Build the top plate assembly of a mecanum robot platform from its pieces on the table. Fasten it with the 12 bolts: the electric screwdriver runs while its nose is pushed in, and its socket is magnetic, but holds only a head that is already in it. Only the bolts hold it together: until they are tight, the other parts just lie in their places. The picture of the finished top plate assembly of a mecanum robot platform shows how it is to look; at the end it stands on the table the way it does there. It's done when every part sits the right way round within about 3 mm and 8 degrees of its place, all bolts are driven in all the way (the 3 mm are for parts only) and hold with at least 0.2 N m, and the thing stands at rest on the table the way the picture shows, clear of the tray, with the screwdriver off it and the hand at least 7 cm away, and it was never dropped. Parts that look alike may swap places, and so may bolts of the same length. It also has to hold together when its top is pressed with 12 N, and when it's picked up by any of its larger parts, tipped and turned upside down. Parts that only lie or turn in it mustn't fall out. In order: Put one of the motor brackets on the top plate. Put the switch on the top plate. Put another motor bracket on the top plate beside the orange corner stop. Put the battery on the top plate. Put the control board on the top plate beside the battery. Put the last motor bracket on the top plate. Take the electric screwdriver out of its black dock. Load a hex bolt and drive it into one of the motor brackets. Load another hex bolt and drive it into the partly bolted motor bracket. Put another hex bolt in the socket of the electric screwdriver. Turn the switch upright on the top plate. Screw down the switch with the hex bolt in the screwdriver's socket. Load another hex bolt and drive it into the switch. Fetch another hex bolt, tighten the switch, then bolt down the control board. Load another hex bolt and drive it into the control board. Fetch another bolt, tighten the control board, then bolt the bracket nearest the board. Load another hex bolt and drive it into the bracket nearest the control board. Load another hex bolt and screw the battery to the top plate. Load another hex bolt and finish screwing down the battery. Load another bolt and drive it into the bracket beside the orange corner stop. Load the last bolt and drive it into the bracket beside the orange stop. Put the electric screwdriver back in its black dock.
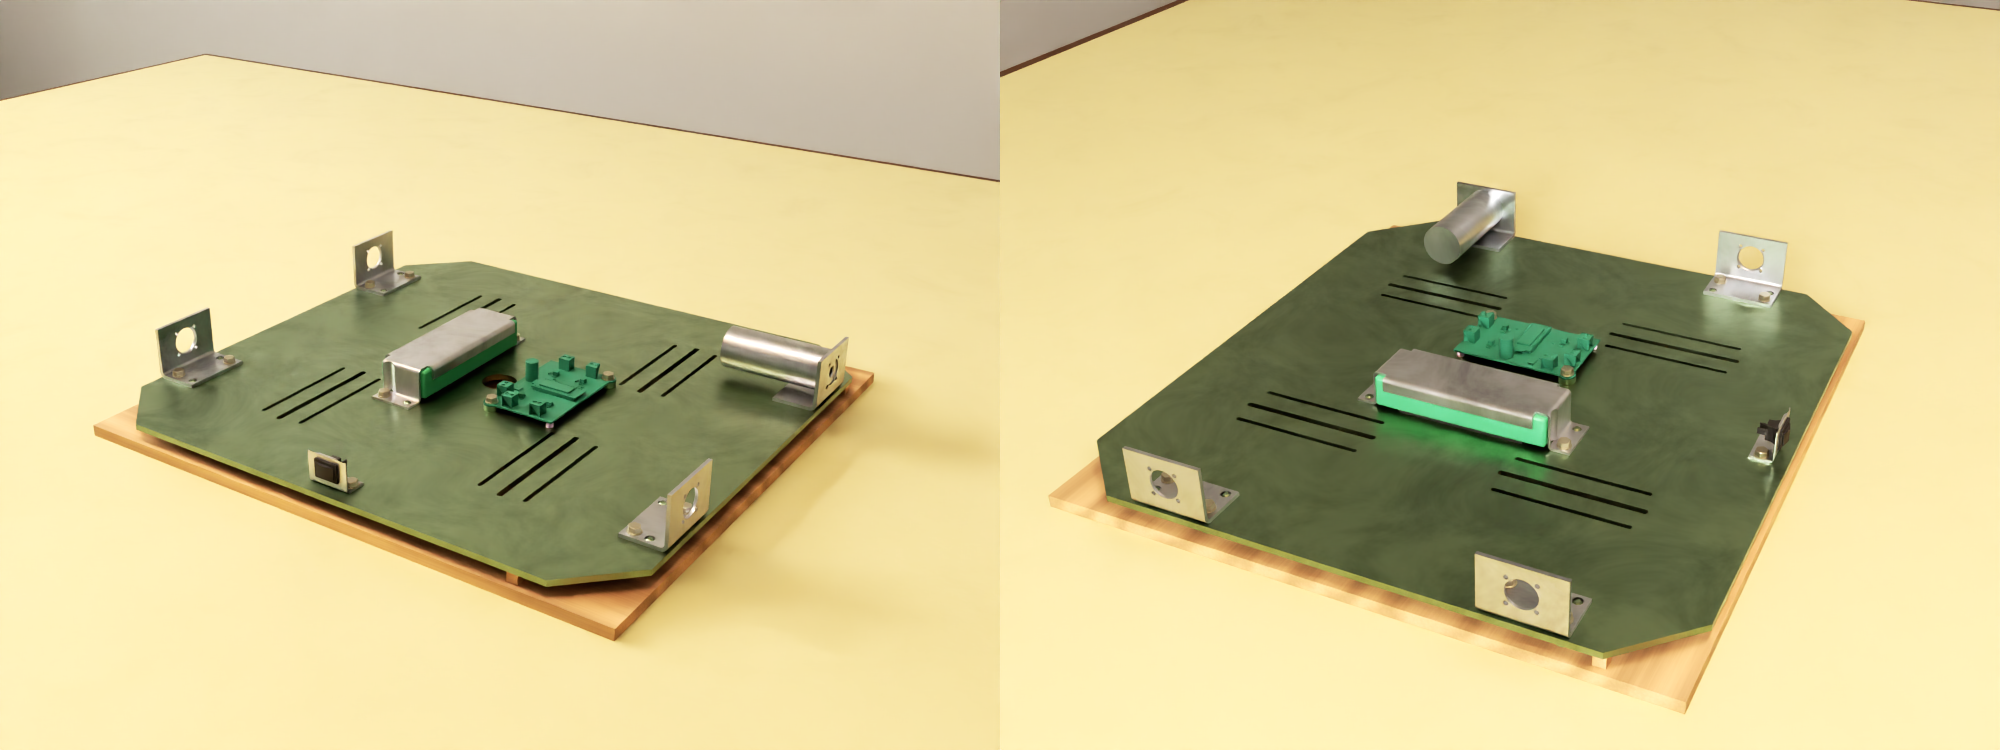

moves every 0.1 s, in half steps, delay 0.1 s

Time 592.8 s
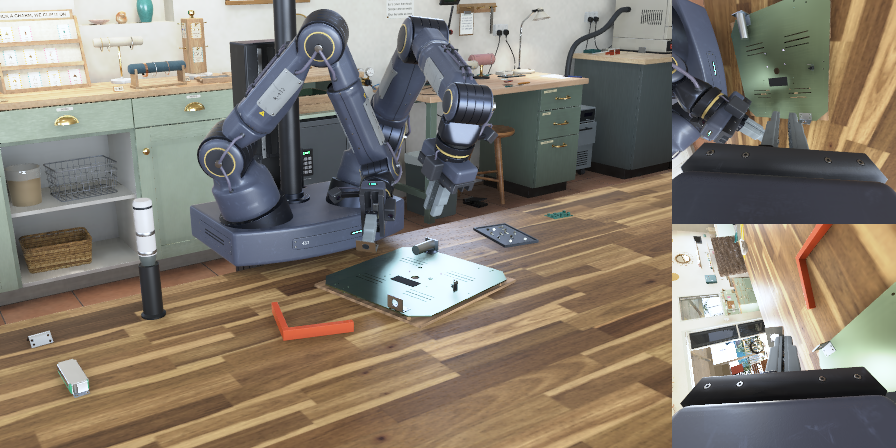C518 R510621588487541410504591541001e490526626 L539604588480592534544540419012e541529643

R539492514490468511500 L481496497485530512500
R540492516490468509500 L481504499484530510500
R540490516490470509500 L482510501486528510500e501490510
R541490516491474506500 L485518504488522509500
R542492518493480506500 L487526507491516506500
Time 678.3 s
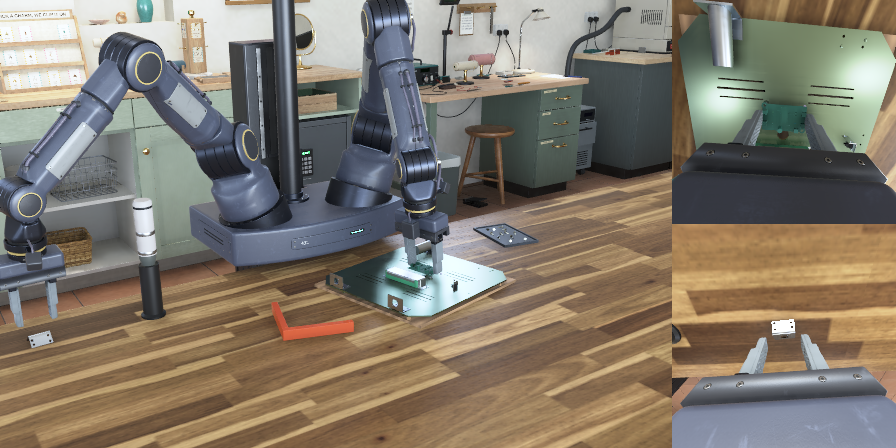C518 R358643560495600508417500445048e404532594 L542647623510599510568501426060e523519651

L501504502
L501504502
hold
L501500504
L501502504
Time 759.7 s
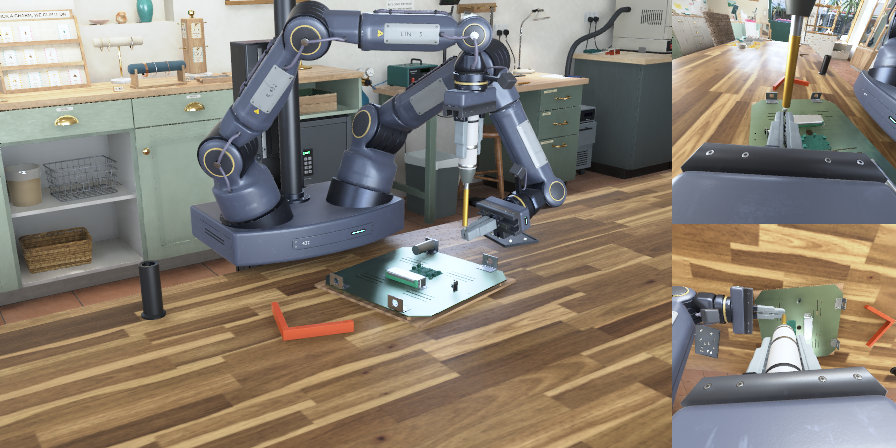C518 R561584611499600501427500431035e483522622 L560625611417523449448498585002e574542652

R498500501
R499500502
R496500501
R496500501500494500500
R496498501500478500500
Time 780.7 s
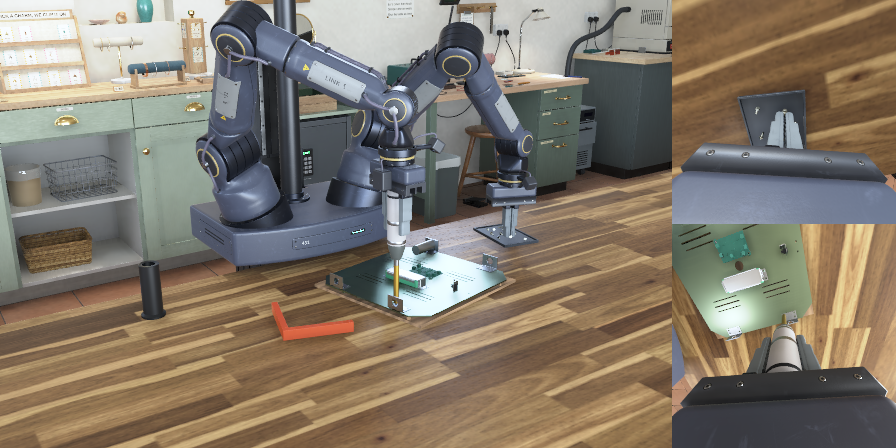C518 R522612582500600500554500416035e453521599 L601650682500600498401500485002e561535647

R498508501 L488460476480506501500e485460531
R498506501 L484466469475506500500
R498506501 L480472462471508501500
L478476456471508501500
L473478453471506501500
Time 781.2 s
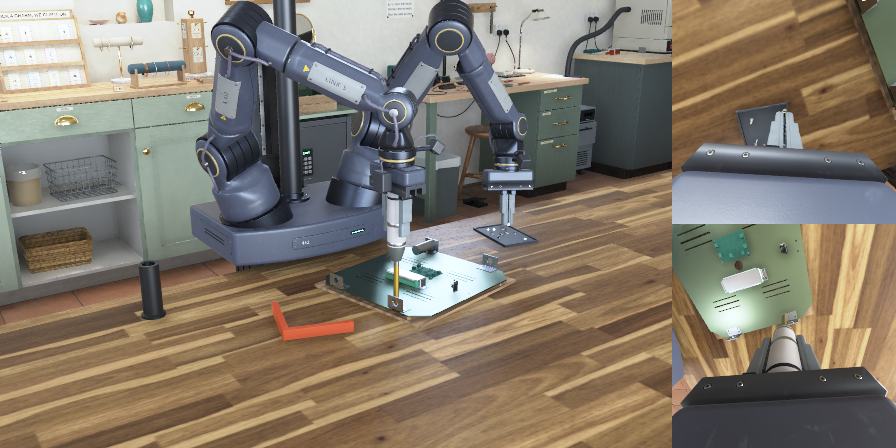C518 R522613582500600499554500416035e453521599 L597640674498597477400496491002e557524657

R498506501 L471480452473506499500
L468482449473508501500
L467484447471508501500e502486531
R499506502 L470486448471508501500
L470486448471508501500
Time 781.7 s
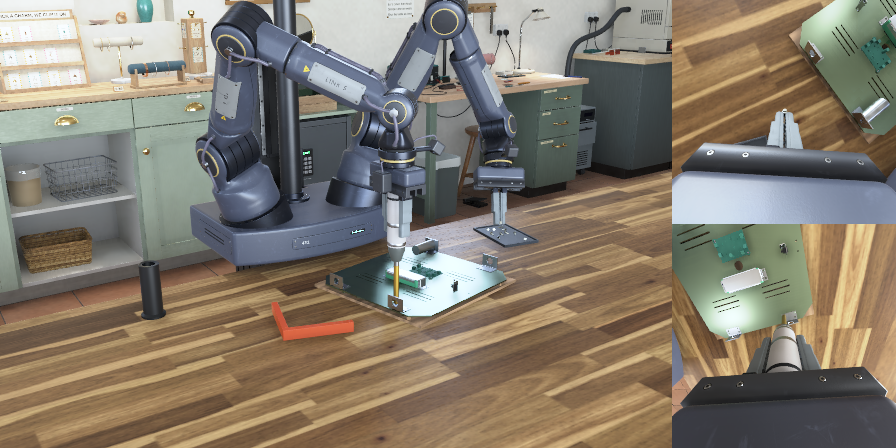C518 R522613582500600500554500416035e453522599 L589636659495588453400494499002e556517668

L467486447471508501500
L467488447471508501500
R498506501 L467488447471506501500e516510498
L467488445471506499500
R498506501 L465488445471508499500
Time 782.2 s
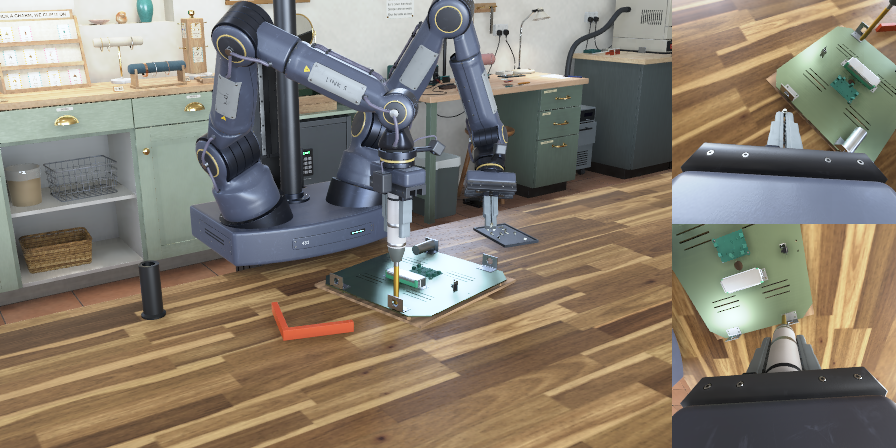C518 R522614582499600499554500416035e454522599 L581633644491572432400494508002e560517672

L465488447473508501500
R498506501 L467488447473508501500
L467488447471508501500
R498506501 L468486449471508501500
L468486450471508501500e520532468
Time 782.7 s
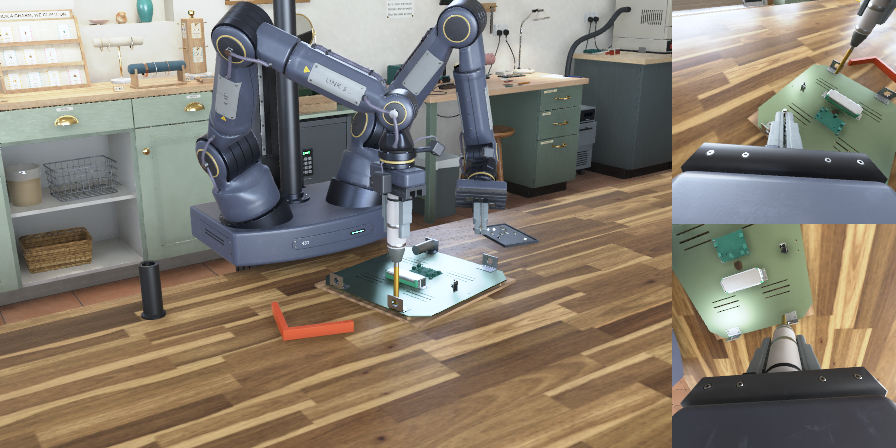C518 R522614582500600500554500416035e454522599 L572630629484552416401497517002e565522668

L468486450471506501500
R499506502 L469486452473506501500
L471488460475506500500
L474488465479506499500
L477488469485504500500
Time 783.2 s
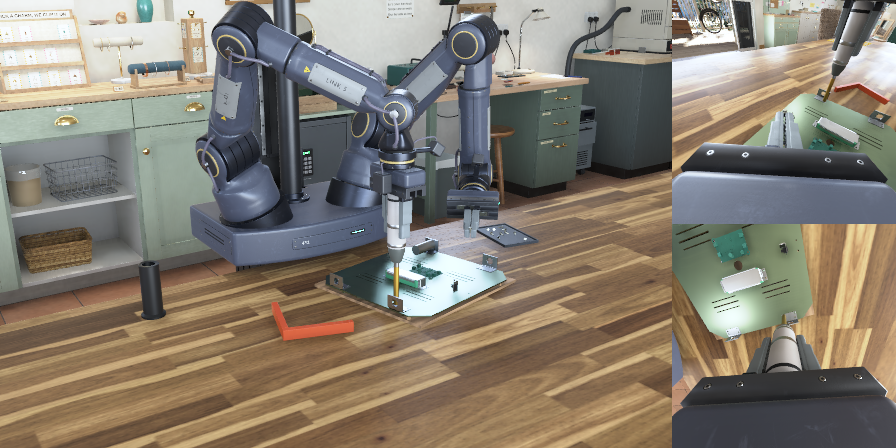C518 R522614582499600499554500416035e454522599 L564626616478530407403501523002e570531660

L481490474492502500500
L485494483496502501500
L492496492
hold
L498498501
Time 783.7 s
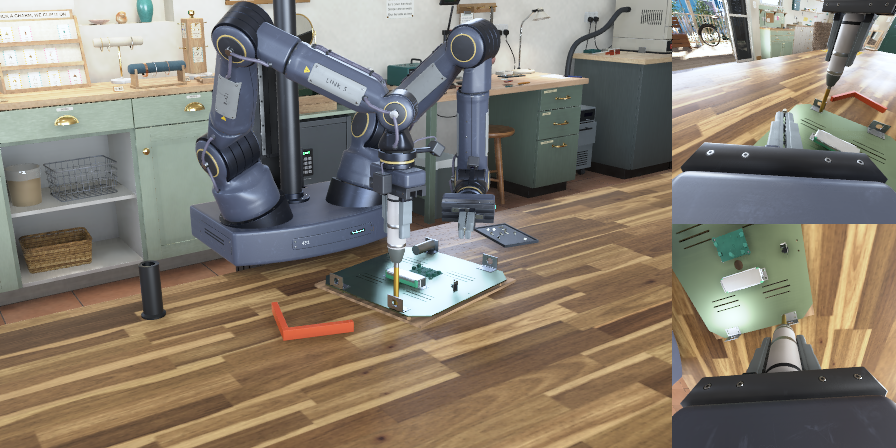C518 R522614582500600499555500416035e454522599 L560625611477525406403502525002e570532658

hold
hold
hold
hold
hold
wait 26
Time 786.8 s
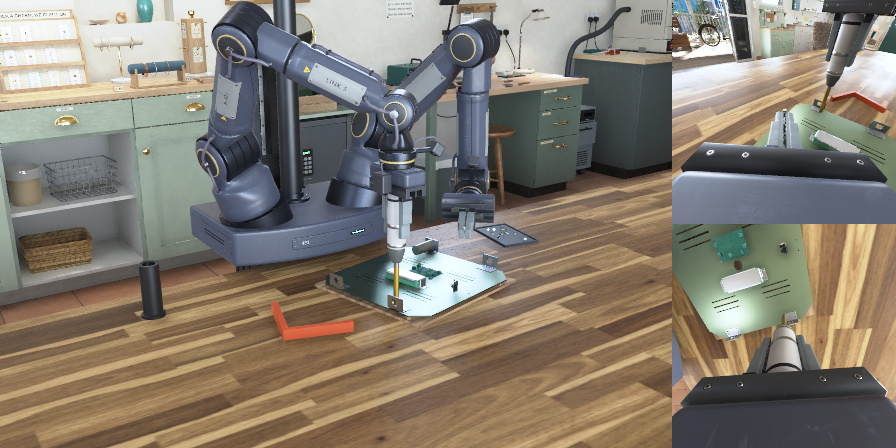C518 R522614582500600499554500416035e454522599 L560625611477525406403502525002e570532658

hold
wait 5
R498504501
R498496501
R499482502
R499466502
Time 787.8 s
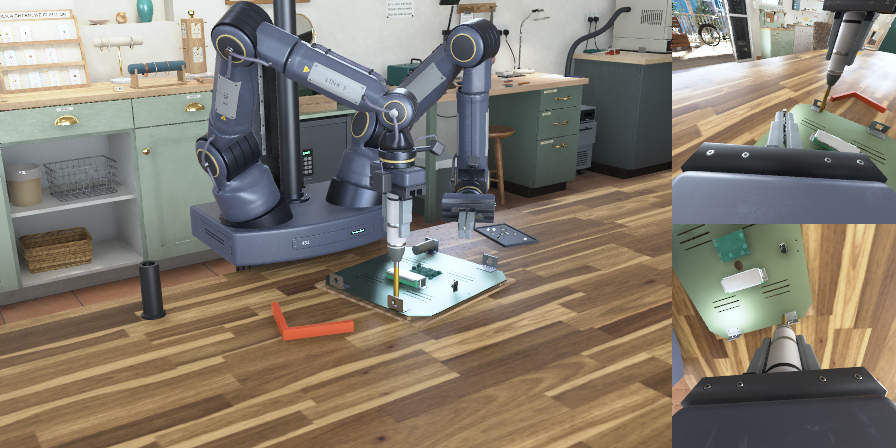C518 R522613582500600500554500416035e453522599 L560625611477525406403502525002e570532658

R499444504
R508426508
R520414513
R534414526
R543420538
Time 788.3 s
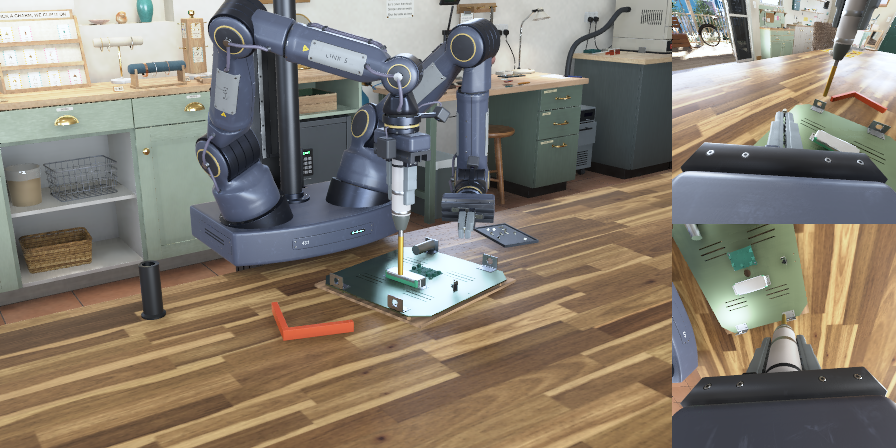C518 R525596584500600499554499416035e452518603 L560625611477525406403502525002e570532658

R554426546
R560436548
R566440553
R569446556
R574454559
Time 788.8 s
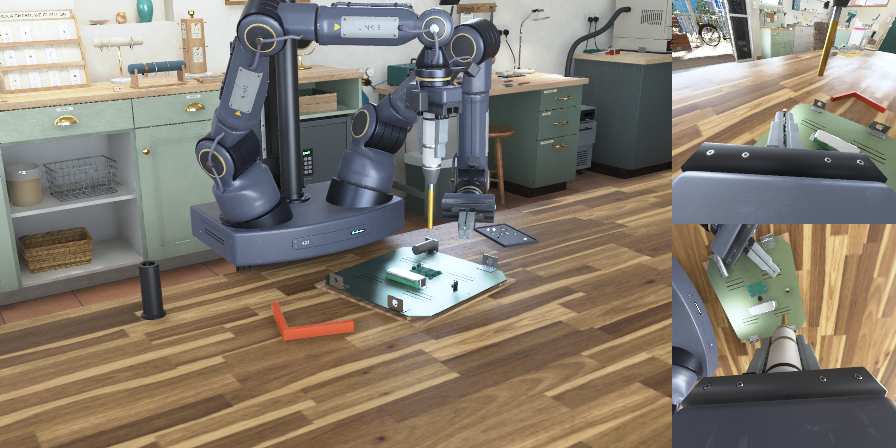C518 R542578597499600499554500416035e463518609 L560625611477525406403502525002e570532658

R575468555
R565494551
R552518546
R528534528
R506536507
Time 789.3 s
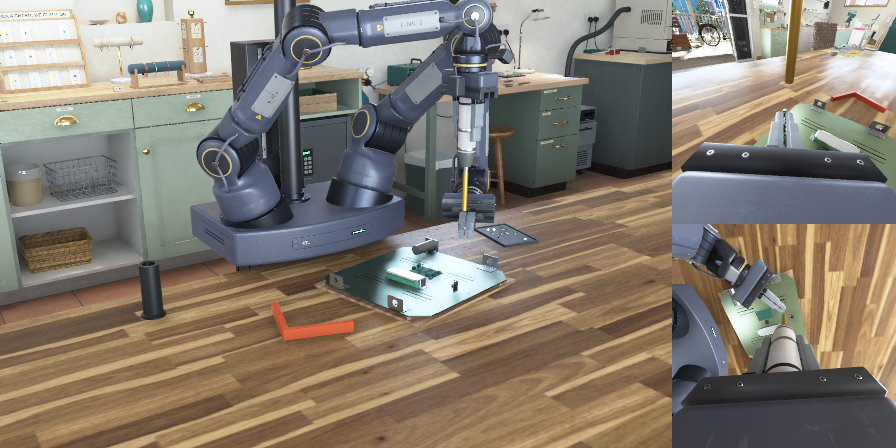C518 R560576611499600499554500416035e482524616 L560625611477525406403502525002e570532658

R496528499
R496516499
R498506501
hold
L498498501
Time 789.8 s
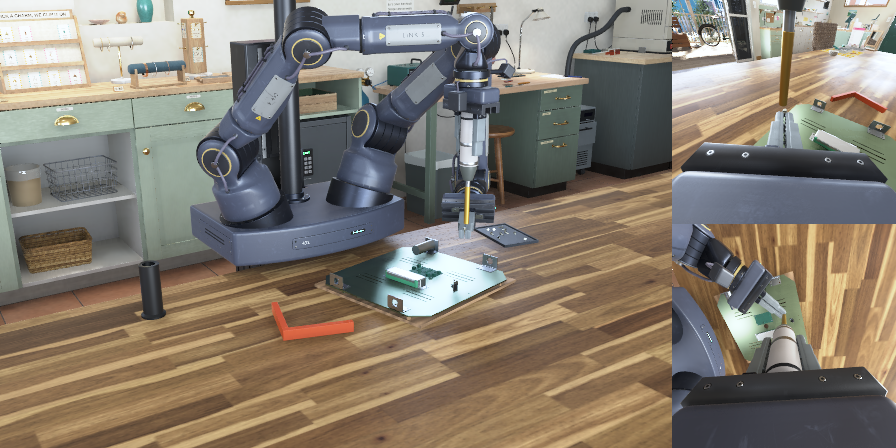C518 R561582611500600499554499416035e482525615 L560625611477525406403502525002e570532658

hold
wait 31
R496500501
R494504502
R494504502
R497502503
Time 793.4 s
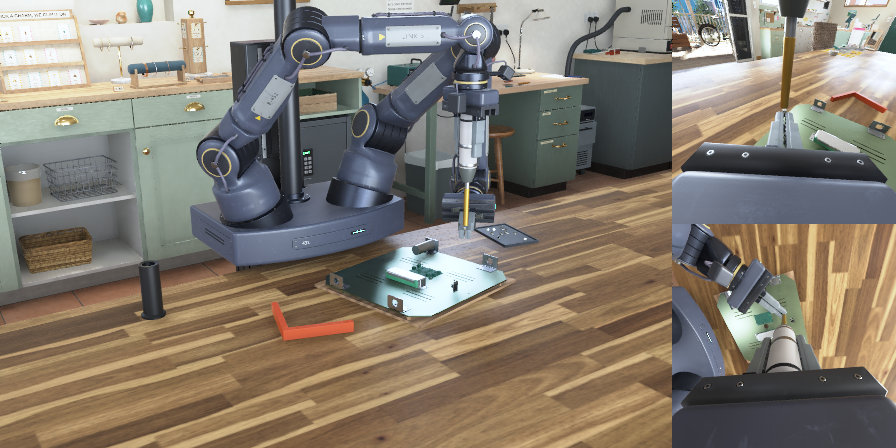C518 R560583611500600499554499416035e482525615 L560625611477525406403502525002e570532658

R499500502
R498502501
hold
R496500501
R496500501500512500500
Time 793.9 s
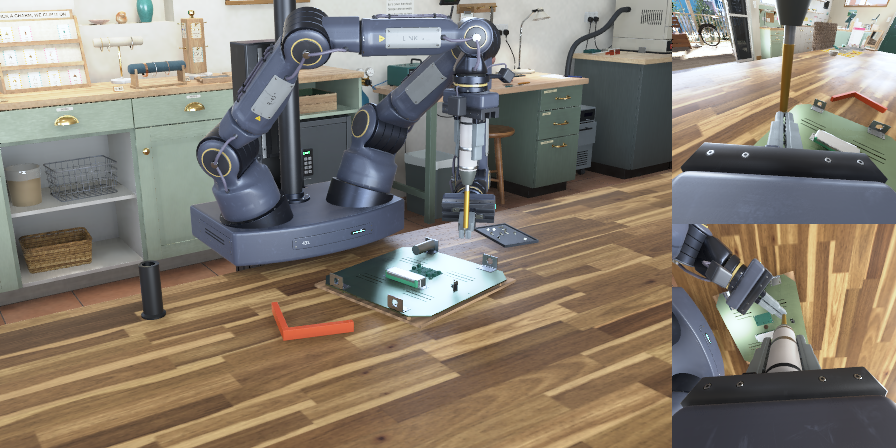C518 R560584611500600499554499416035e482525615 L560625611477525406403502525002e570532658

R496500501500528500500
R496500501500536500500
R496498501500538500500
R496498501500538500500
R496500501500538500500
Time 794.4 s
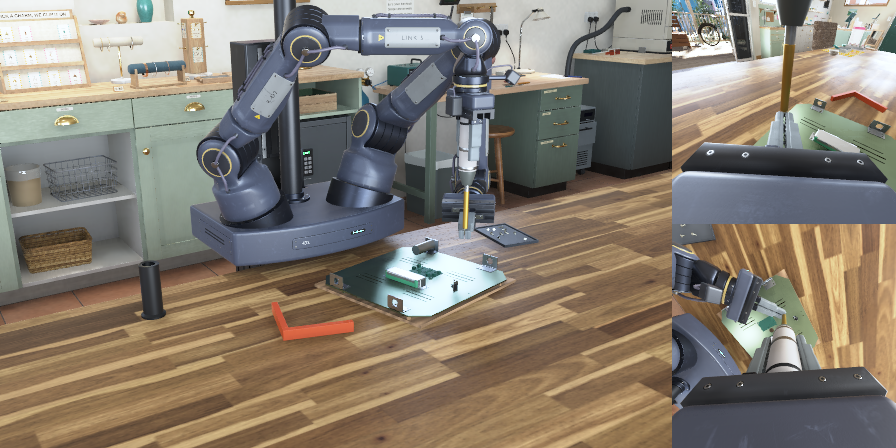C518 R560585611499600499528499404035e482524616 L560625611477525406403502525002e570532658

R496500501500538500500 L498496501498500501500
R496498501500536500500
R496498501500536500500
R498498499500538500500
R496496501500538500500
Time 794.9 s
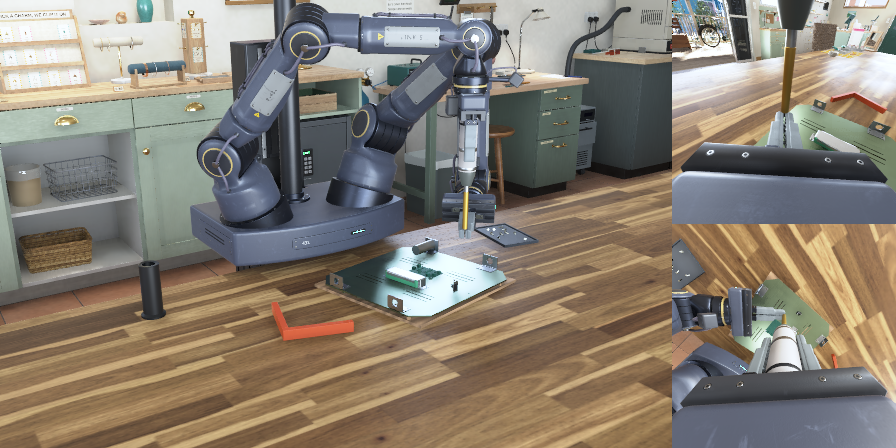C518 R560585611499600500492500400035e482523618 L560625611476524406403502525002e570532658

R496496501500538500500
R496496501500538500500
R496498501500538500500
R496498501500538500500
R496496501498536501500
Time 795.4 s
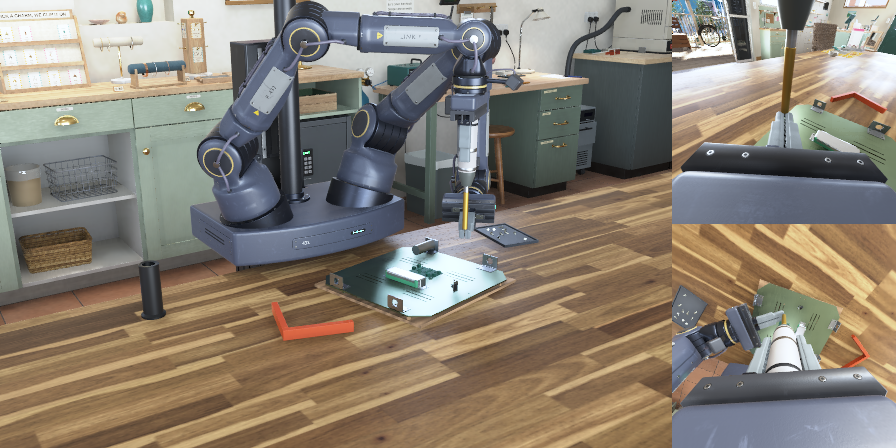C518 R560585611499600500456500410035e482522620 L560625611476524406403502525001e570533658

R498496501500538500500
R498496501500538500500
R496496501500538500500
R496496501498538501500e502500499
R496496501500536500500
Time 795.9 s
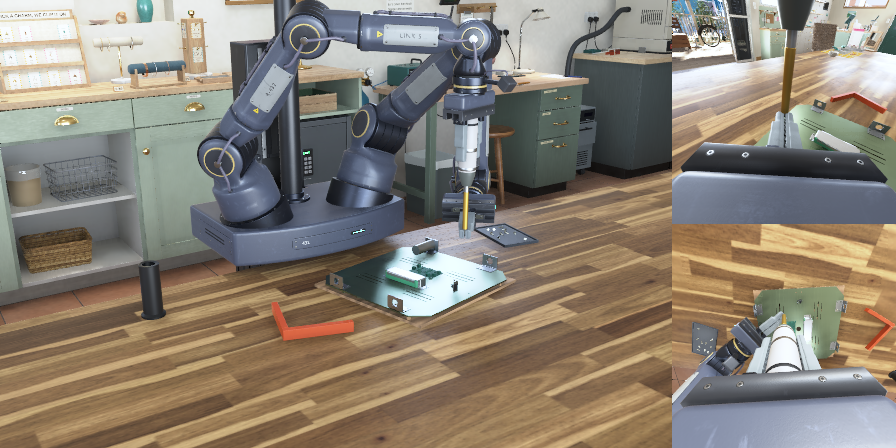C518 R560585611499600500427500432035e483521622 L560625611476524406403502525001e570532658

R498498501500538500500
R498496501500538500500
R496496501500536500500
R496496501499538498500
R496496501500538500500
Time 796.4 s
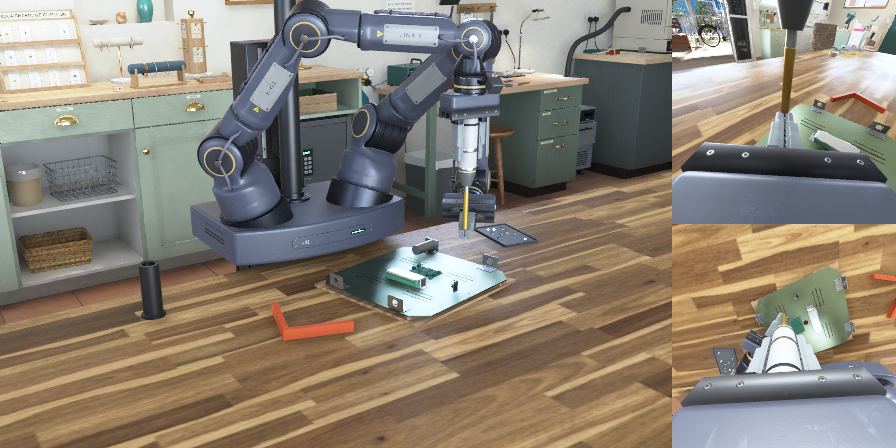C518 R560585611500600500408500462035e483521623 L561625611476524406403502525001e570533657

R496496501500526500500
hold
hold
R498496501500500500500
hold
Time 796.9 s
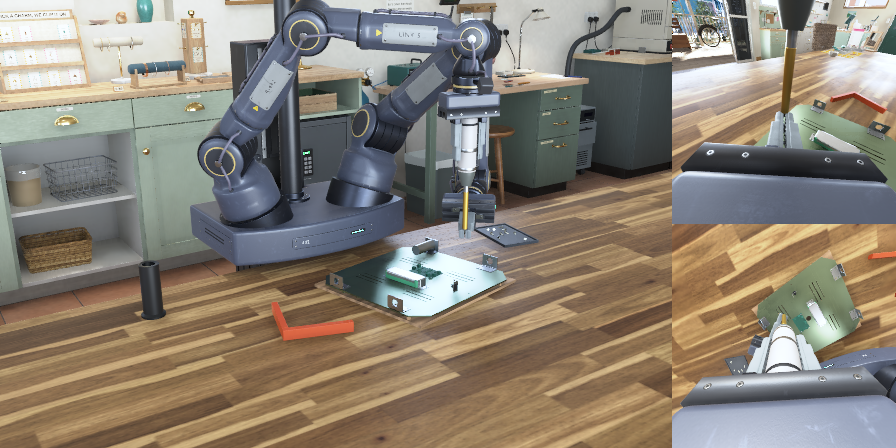C518 R560585611500600500403500477035e483520624 L560625611476524406403502525002e570532657

hold
R496496501
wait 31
L496500501499500498514
L496500501499500498508
hold
L498498501
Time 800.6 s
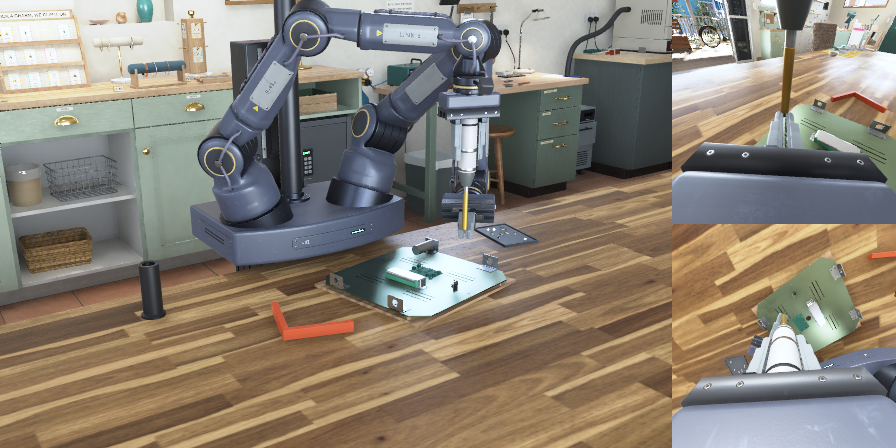C518 R560585611499600500403500477035e483521624 L560625611477524406403502525010e570533657

R496492501 L500498506
R498488501 L503500518
R498478501 L508502537504498501500
R496466499 L513504559513492503500e504486522
R485460490 L518506570522488505500
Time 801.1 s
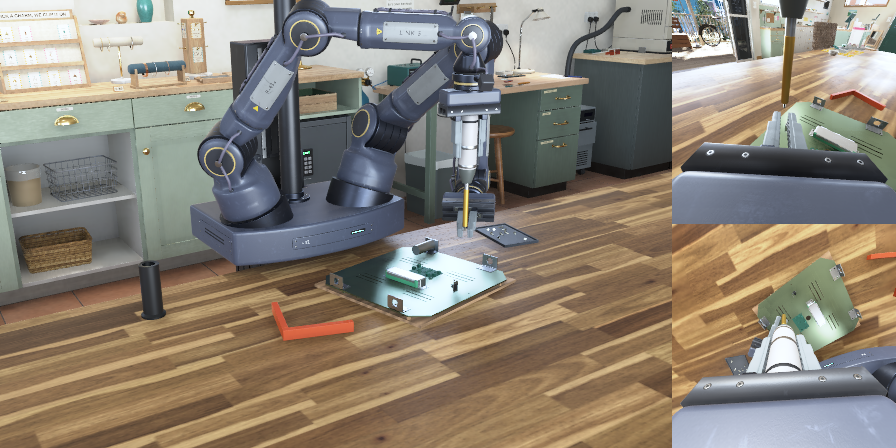C518 R561583611500600500403500477035e483521625 L562625615477525406403502524009e572533659

R468460473 L525508572528486505500
R456474458 L529508571530484504500
R450490453 L529508571532484504500
R450504451 L532508574533484506500e470456541
R450510451 L533508576533484506500
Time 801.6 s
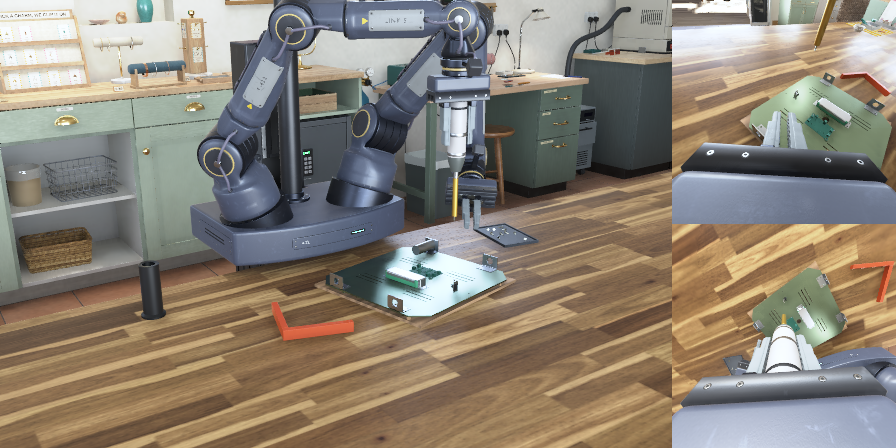C518 R552576603500600500403500477035e476517622 L569628635488548413401493510009e569523670

R452516451 L532508574533482506500
R450522451 L535508578535482505500
R453526455 L535508578533484506500e470474527
R453530457 L536508580533484506500
R456536458 L536510580535482505500
